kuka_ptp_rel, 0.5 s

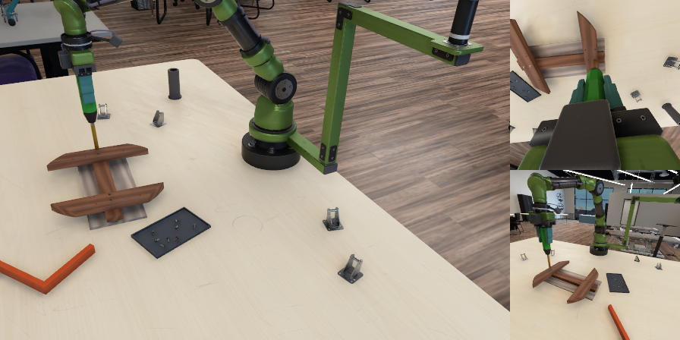R joints -1 31 -30 77 -11 90 -56, 451 -158 201, 0 0 -100, 0 -100 0, 33. Camera 602 977 674, -42 -74 -54, -88 47 3

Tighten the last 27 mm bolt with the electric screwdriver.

PTP_REL {A1 -0.09, A2 -0.05, A3 0.00, A4 0.16, A5 0.03, A6 -0.13, A7 0.11}
GRIP(1.3)
